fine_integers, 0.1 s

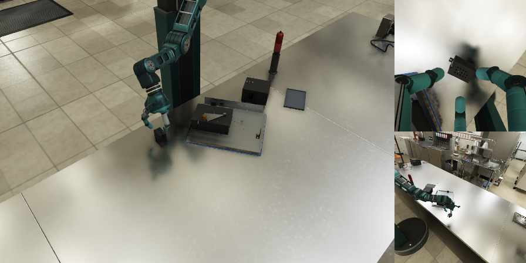R 358 -497 74, 0 0 -100, -99 10 0, 58, tips 0 -37 152, 32 19 153, -32 18 153. Base. Camera 1154 -1002 932, -54 48 -69, 67 74 0
35761,-49679,7446,-21011,23272,12,5794,0,-3747,15221,3247,1874,15280,-3191,1842,15274,0,0,0

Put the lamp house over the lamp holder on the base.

35884,-50003,6307,-21011,23269,6,5827,0,-3689,15236,3239,1870,15346,-3159,1882,15226,-3,1,1
